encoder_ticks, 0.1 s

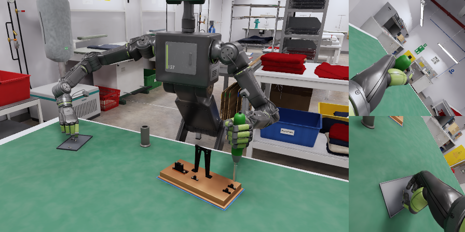R joints 46 67 -63 86 106 -50 -55, 466 -346 24, 0 0 -100, 54 84 0, 3, tips 18 33 107, 18 60 108, 6 44 74, -9 40 66, -21 39 60. L joints 1 37 2 107 -22 -17 144, 569 364 244, 85 -52 6, -51 -85 -13, 0, tips 36 -63 103, 20 -36 70, 6 -34 70, -9 -31 65, -21 -30 63. Torso joints 392. Base. Camera 1270 567 562, -83 -42 -36, -46 89 1
2569,2816,1336,3032,3249,1485,1422,3,18,33,107,18,60,108,6,44,74,-9,40,66,-21,39,60,2065,2472,2067,3268,1794,1856,3689,0,36,-63,103,20,-36,70,6,-34,70,-9,-31,65,-21,-30,63,392,0,0,2048

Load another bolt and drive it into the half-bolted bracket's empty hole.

2560,2840,1324,3075,3190,1552,1557,3,18,33,107,18,60,108,6,44,74,-10,40,66,-21,39,59,2065,2480,2063,3271,1799,1849,3688,0,34,-66,101,22,-44,56,5,-45,59,-10,-44,53,-21,-39,47,392,0,0,2048
